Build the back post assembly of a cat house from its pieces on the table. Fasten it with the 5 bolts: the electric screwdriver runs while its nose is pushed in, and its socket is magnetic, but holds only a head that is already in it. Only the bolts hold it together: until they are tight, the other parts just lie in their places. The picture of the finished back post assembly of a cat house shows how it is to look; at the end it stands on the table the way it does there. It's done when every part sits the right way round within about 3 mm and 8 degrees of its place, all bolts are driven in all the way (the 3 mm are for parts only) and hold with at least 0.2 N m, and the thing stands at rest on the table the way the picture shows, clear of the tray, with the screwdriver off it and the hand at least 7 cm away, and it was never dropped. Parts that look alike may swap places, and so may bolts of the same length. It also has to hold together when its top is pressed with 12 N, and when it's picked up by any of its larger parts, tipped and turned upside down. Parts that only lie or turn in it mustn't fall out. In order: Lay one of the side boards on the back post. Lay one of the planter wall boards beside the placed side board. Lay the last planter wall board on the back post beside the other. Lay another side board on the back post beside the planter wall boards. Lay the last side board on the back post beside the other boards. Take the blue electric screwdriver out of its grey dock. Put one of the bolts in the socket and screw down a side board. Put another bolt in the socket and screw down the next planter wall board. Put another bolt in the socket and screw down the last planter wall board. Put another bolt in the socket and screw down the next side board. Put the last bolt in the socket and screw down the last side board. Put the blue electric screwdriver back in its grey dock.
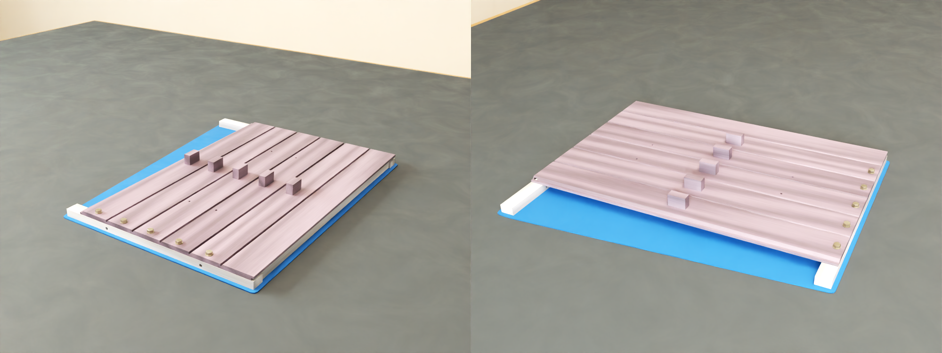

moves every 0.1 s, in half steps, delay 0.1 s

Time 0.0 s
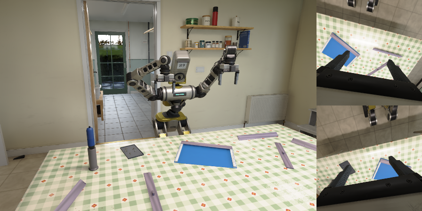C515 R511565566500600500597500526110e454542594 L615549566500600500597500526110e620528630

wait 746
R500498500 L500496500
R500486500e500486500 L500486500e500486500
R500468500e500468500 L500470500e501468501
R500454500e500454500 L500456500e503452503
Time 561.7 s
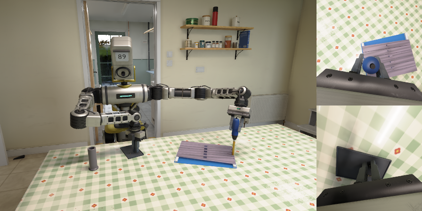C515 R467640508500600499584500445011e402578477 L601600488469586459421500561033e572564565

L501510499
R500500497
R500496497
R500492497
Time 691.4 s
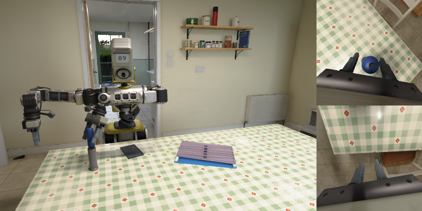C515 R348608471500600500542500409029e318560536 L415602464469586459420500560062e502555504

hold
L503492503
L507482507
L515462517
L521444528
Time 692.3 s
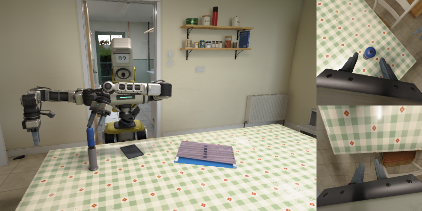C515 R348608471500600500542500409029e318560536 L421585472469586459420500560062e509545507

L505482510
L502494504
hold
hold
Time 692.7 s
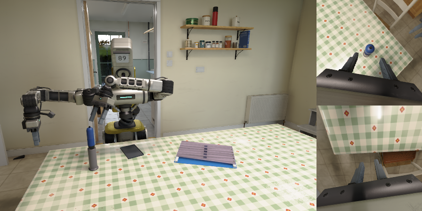C515 R348608471500600500542500409029e318560536 L422582473469586459420500560062e510544508

hold
hold
L500500500
hold
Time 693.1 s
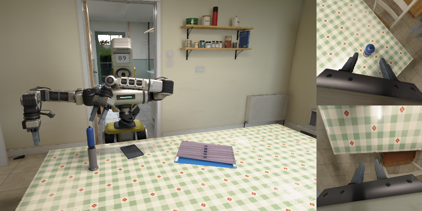C515 R348608471500600500542500409029e318560536 L423582473469586459420500560062e510544508

hold
hold
hold
hold
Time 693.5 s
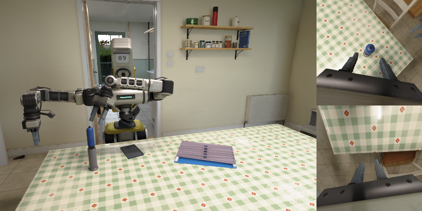C515 R348608471500600500542500409029e318560536 L423582473469586459420500560062e510544508

done
